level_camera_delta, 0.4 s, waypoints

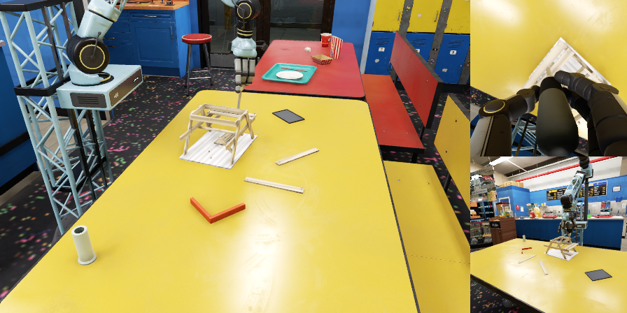R 14 462 1469, -11 99 6, 23 8 -97, 24, tips 0 -22 175, 30 18 177, 0 26 178, -30 95 177. Base. Camera 729, 0 49 87, 100 1 0

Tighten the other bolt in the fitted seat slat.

R534497490498443488486t500524490i500481492m500478492r500500500 B500500500
